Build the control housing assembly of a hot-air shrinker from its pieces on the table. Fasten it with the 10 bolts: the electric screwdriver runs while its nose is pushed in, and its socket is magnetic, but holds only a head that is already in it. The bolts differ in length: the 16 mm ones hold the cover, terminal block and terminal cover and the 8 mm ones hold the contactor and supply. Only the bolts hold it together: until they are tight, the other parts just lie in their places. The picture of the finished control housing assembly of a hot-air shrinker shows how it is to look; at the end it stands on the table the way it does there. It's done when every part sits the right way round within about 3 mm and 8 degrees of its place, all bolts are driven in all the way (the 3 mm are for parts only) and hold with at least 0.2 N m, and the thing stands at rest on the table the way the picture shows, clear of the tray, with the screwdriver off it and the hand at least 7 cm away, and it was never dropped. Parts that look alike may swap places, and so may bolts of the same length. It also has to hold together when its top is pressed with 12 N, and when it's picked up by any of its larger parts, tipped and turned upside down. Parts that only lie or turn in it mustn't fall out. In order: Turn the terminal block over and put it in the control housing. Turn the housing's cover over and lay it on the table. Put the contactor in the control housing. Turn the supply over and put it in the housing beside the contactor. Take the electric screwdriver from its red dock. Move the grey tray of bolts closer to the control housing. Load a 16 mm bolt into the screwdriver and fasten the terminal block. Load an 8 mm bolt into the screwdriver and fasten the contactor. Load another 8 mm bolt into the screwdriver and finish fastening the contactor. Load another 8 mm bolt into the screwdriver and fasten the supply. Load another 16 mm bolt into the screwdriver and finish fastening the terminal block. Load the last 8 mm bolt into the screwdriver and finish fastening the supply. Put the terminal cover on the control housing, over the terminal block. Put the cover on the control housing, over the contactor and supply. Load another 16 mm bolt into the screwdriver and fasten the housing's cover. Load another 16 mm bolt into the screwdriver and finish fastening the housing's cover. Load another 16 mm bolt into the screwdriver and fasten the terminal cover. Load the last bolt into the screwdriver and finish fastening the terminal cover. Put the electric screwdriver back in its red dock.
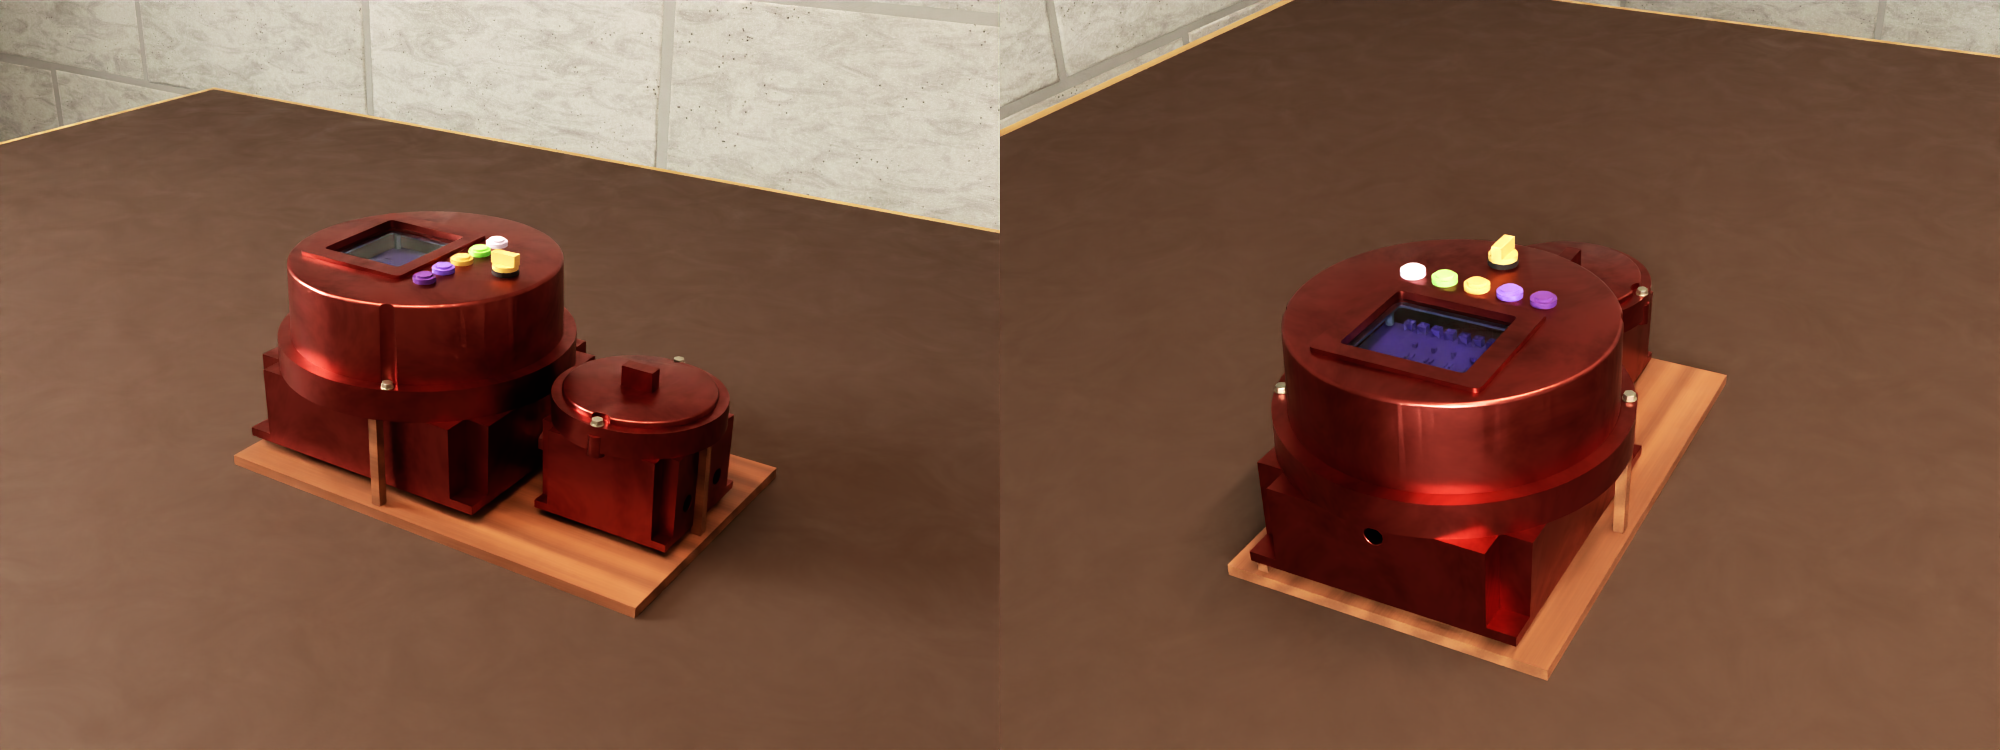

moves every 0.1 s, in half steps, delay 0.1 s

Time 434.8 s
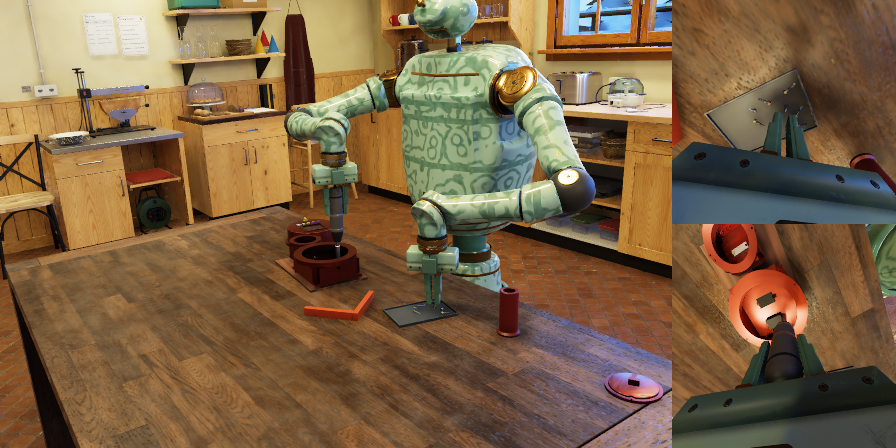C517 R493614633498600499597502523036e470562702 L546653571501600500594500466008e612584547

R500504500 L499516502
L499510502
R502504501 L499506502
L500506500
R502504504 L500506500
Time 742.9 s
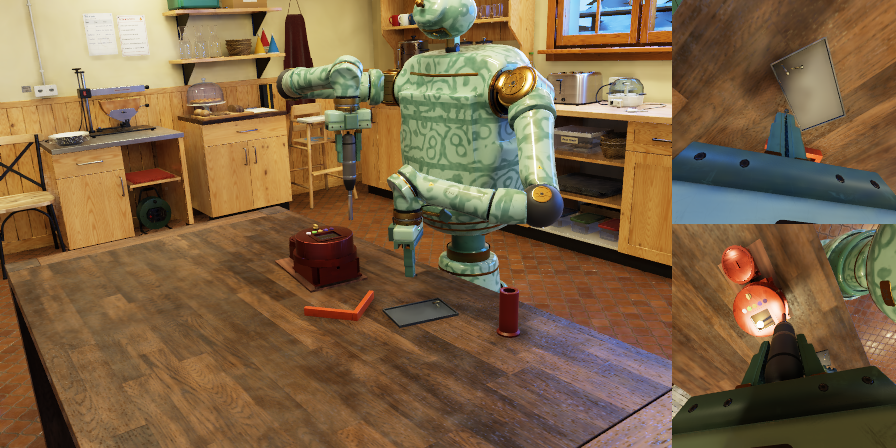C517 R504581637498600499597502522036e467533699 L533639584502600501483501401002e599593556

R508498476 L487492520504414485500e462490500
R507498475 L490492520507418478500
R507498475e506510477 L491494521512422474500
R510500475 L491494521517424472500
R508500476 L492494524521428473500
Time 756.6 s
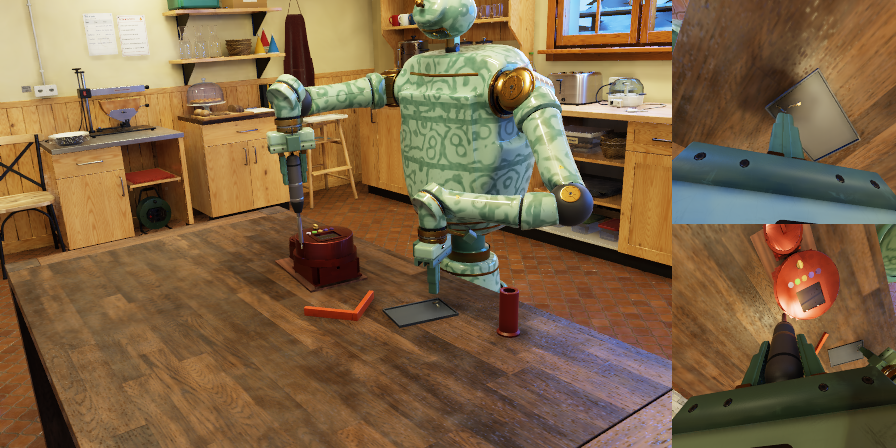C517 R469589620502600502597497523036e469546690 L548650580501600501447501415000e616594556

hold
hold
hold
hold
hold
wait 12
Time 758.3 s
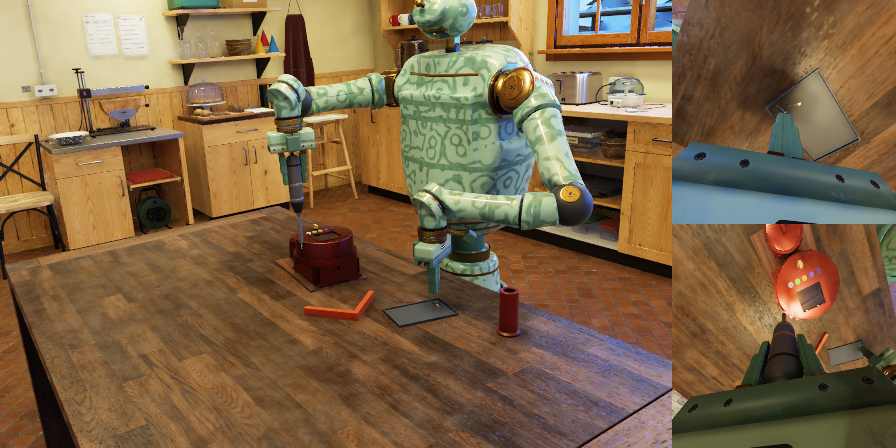C517 R469589620502600502597497523036e469546690 L548650580501600501447501415000e616594556

hold
hold
hold
hold
hold
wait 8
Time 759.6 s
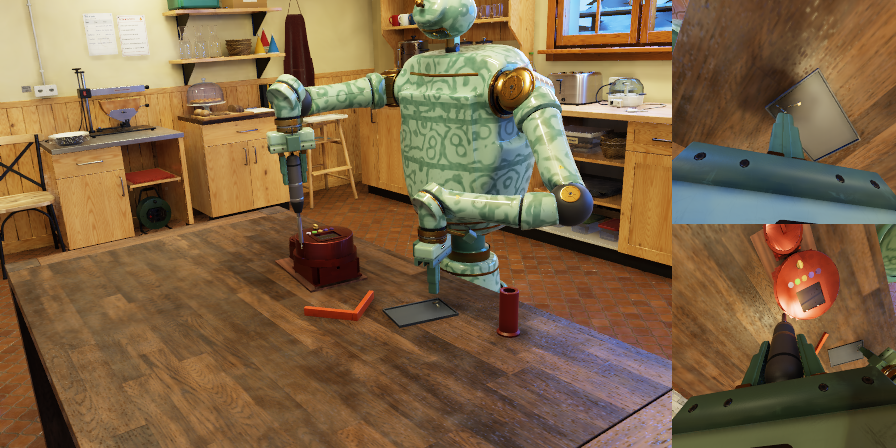C517 R469589620502600502597497523036e469546690 L548650580501600501447501415000e616594556

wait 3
L502502501
L502510501
L502516501
L500518503499498502500e505514514
L500518503
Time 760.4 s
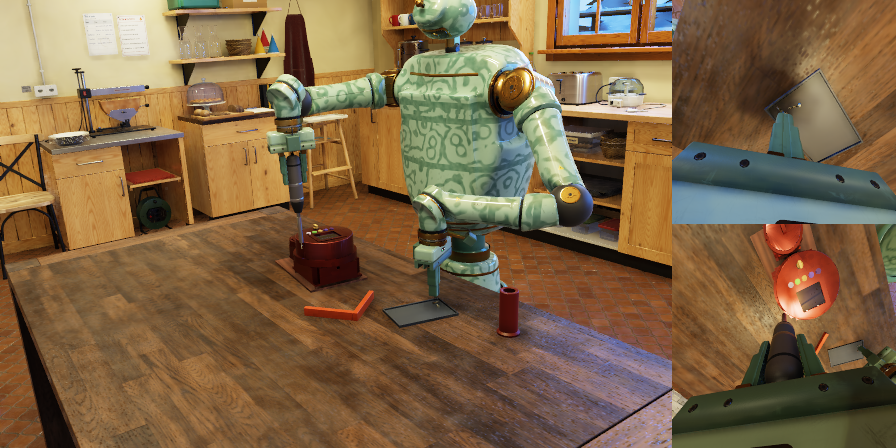C517 R469589620502600502597497523036e469546690 L548653580501600501447501415000e616596557

L500512503
L502506501
L502504501
L502504501
hold
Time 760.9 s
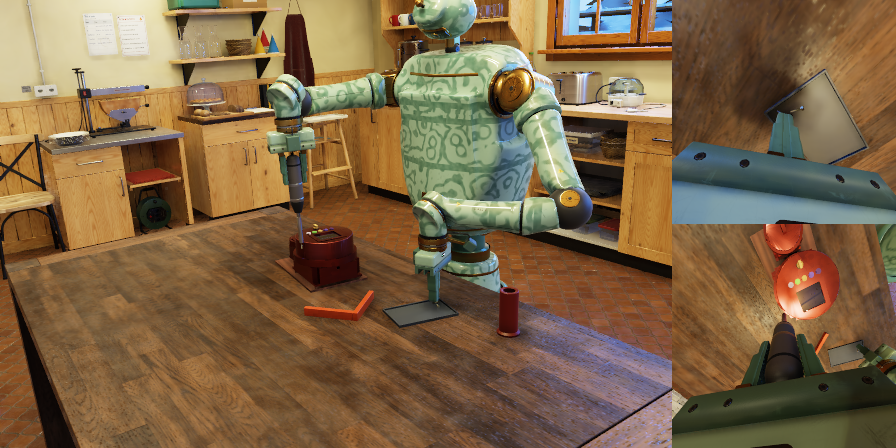C517 R469589620502600502597497523036e469546690 L548656581500600500447500415000e617597558

L501502498
hold
L500502497
L498502493
L496502489
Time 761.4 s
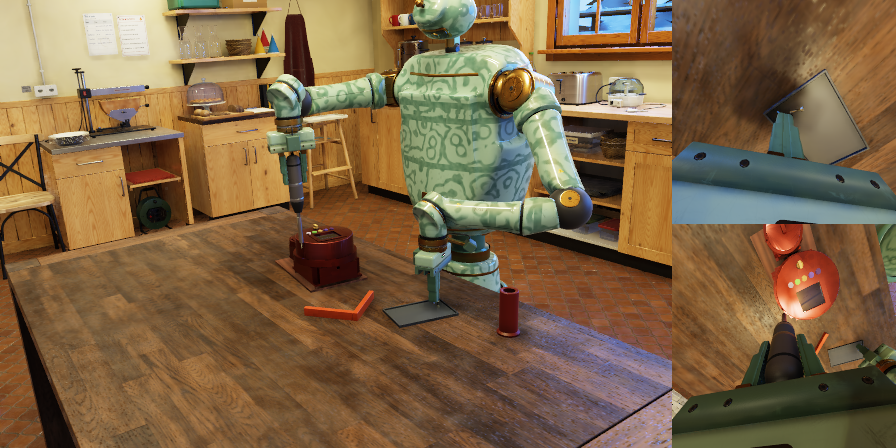C517 R469589620502600502597497523036e469546690 L548656580500600500447500415000e617597558

L494500485
L492500484
L493502487
L493500489
L495496491
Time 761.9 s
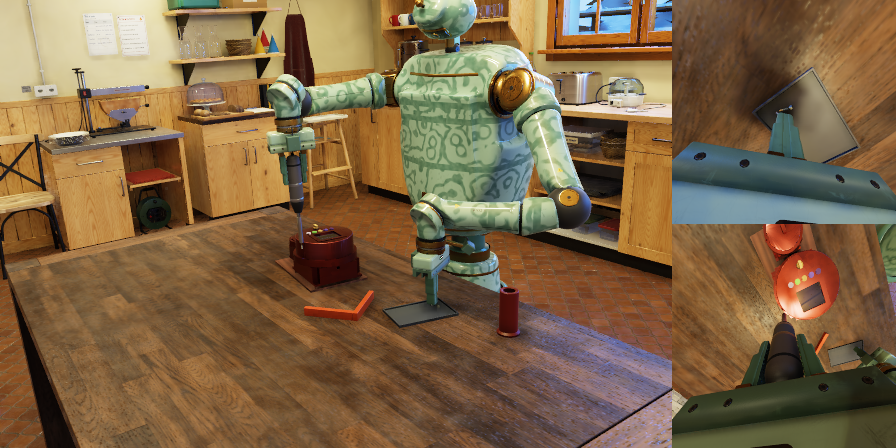C517 R469589620502600502597497523036e469546690 L546656577500600500447500415000e616596558

L495488494
L498480496
L500478500500504500500
L502484504500510500500
L504490508500522500514
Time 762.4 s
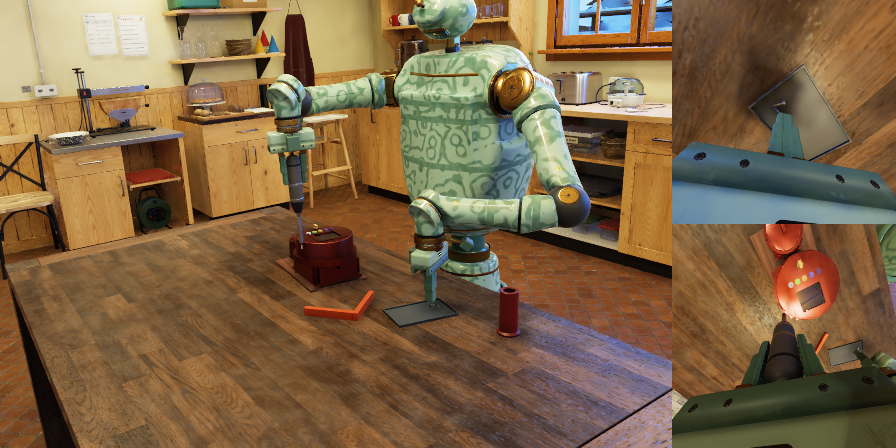C517 R469589620502600502597497523036e469546690 L545652576500600500446500416000e615595556

L506490512500540500506
L508488516500556500500
L511486519500568500497
L512490520500568500500
L511496516500554500500
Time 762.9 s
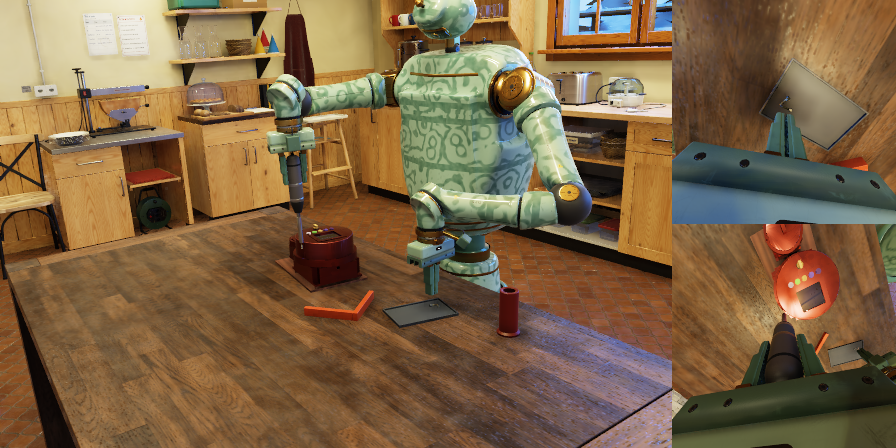C517 R469589620502600502597497523036e469546690 L547649579500600500413500450011e615593554

L507504513500536500500e502506507
L504514508500518500500
L502516504500508500500
L502510501
hold
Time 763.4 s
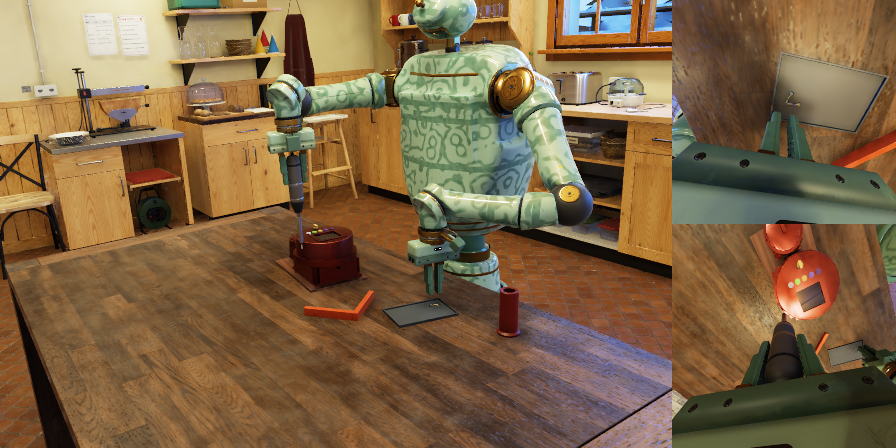C517 R469589620502600502597497523036e469546690 L548652582500600501404500473011e616594556

hold
hold
hold
hold
hold
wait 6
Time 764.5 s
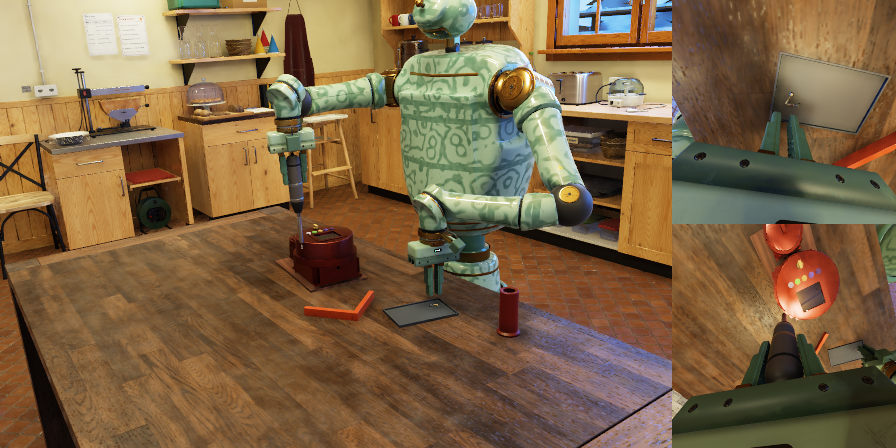C517 R469589620502600502597497523036e469546690 L548652582500600501404500472011e616594556

hold
hold
hold
hold
hold
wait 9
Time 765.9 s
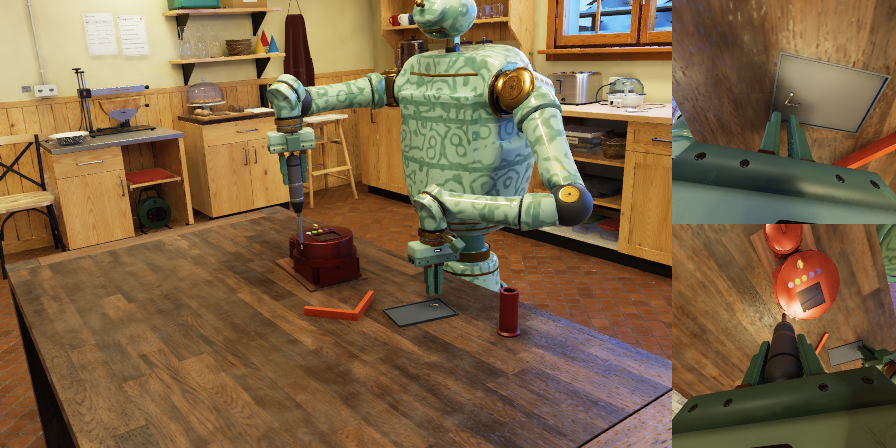C517 R469589620502600502597497523036e469546690 L548652582500600501404500472011e616594556

hold
hold
hold
hold
hold
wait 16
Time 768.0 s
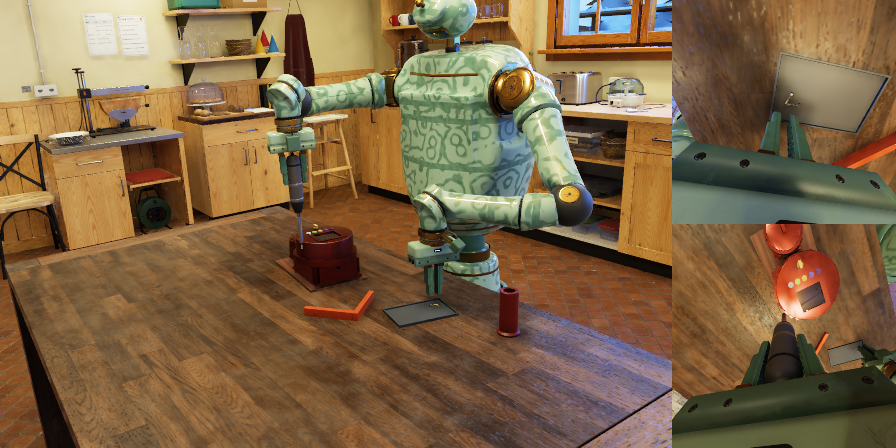C517 R469589620502600502597497523036e469546690 L548652582500600501404500472011e616594556

R502498501
R502502501
R502504501
R502506501
R503508502
R503508502
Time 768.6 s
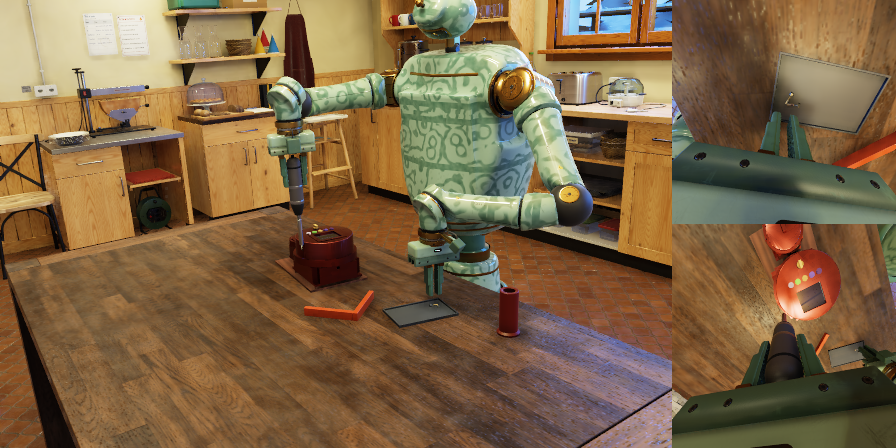C517 R469591620502600502597497523036e469547691 L548652582500600501404500472011e616594556

R502506501
R500508500
R500508500
R502508501
R503506502
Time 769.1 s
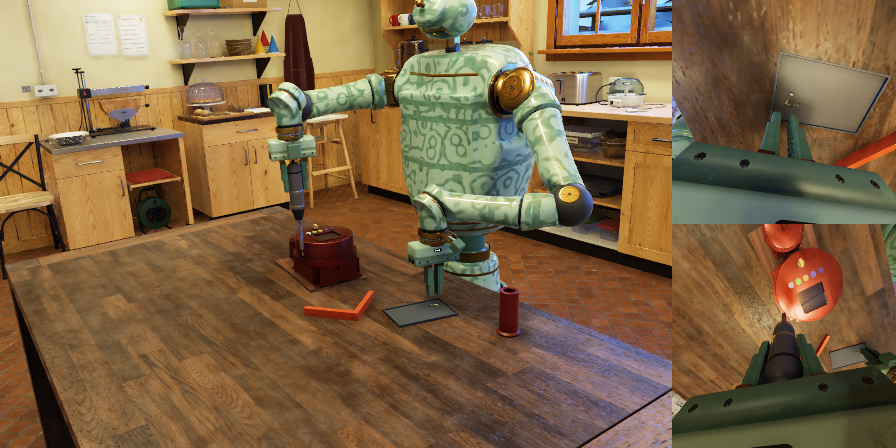C517 R469594620502600502597497523036e469549691 L548652582500600501404500472011e616594556

R502504504
R502504504
R502504501
hold
R502500501
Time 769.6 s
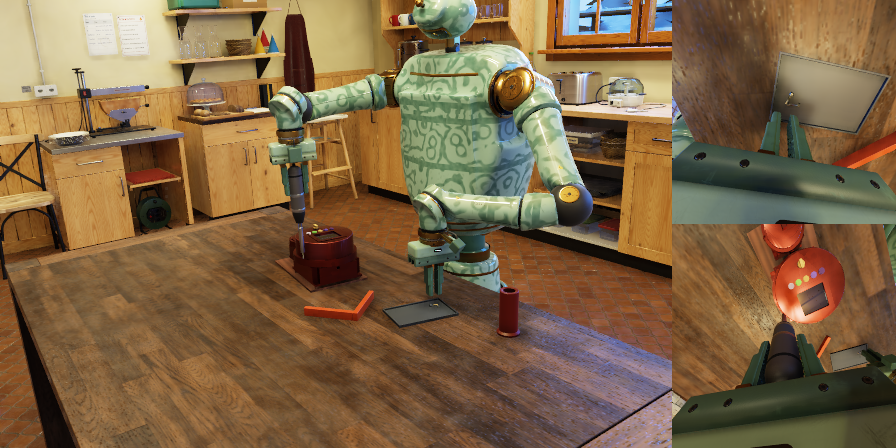C517 R469596620502600502597497523036e469551691 L548652582500600501404500472011e616594556

R502500501
R502502501
R502502501
R502502501
R502502501
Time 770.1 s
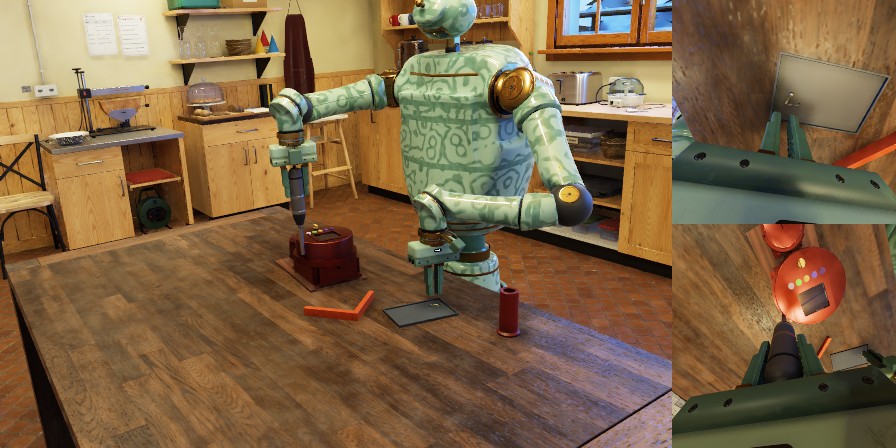C517 R469597620502600502597497523036e469552691 L548652582500600501404500472011e616594556

R502504501
R500504500
hold
R503498500
hold
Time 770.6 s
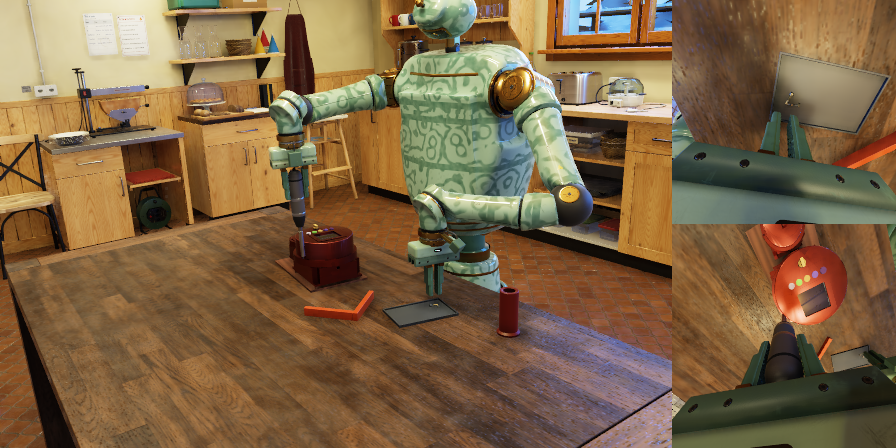C517 R469598620502600502597497523036e469552691 L548652582500600501404500472011e616594556

hold
hold
hold
hold
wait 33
R500504500 L500506500
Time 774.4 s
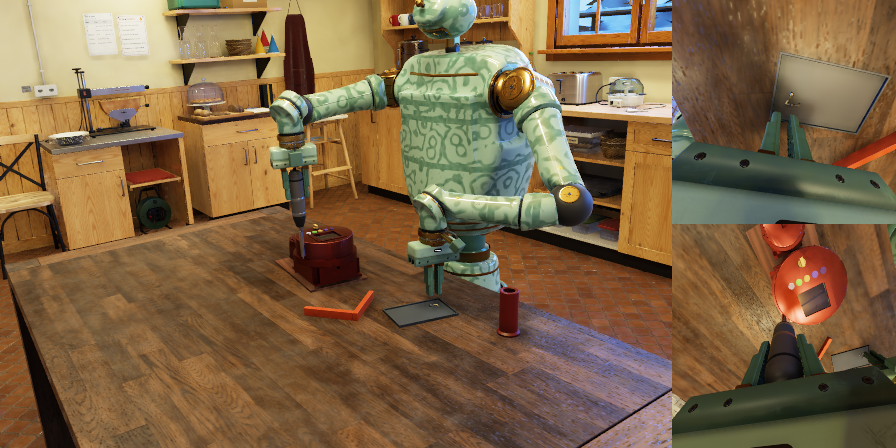C517 R470598620502600502597498523036e469552691 L548652582500600501404500472011e616594556

R500508500 L501516498
R500508500 L500518500
L500516500
L502514501
L501510498
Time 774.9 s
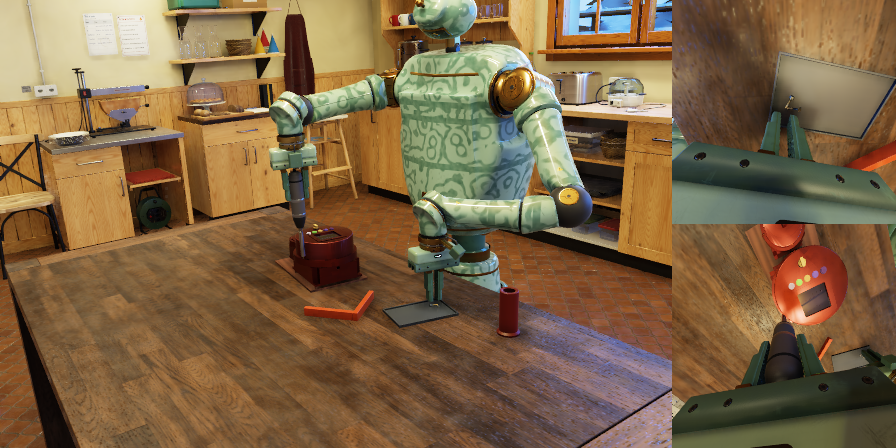C517 R469599620502600502597497523036e469553691 L548656582500600501404500472011e616596557

R503504500 L502506494
R503504502 L502502491
L503500490
L503500487
L504500488
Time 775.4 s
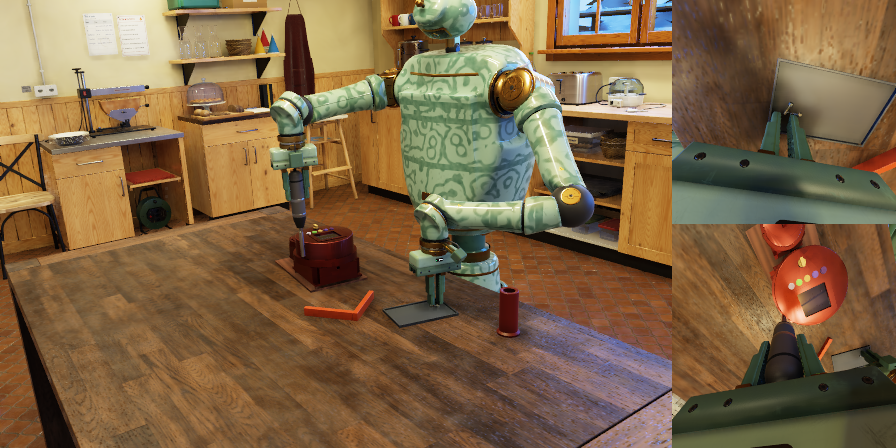C517 R470599620502600502597498523036e469553691 L549657579500600501404500472011e617595557

R500504500 L504500488
L503500492
R502504501 L501502496
L500502500
hold
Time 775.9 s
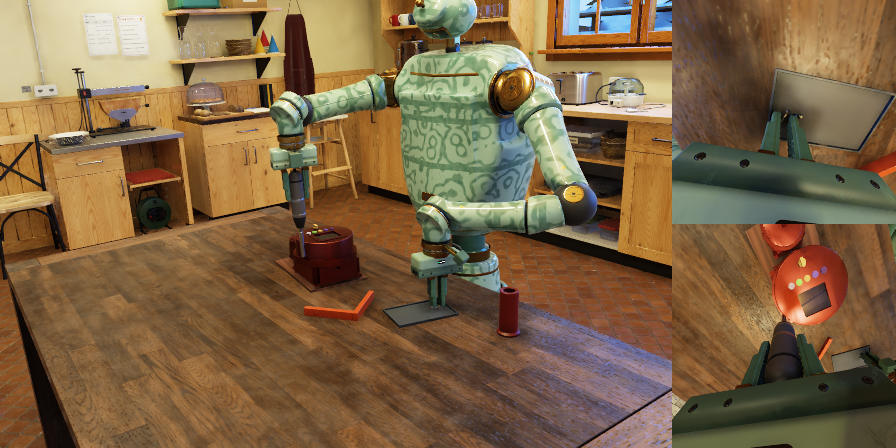C517 R470599620502600502597498523036e469553691 L549658577500600501404500472011e618594556

hold
hold
hold
hold
hold
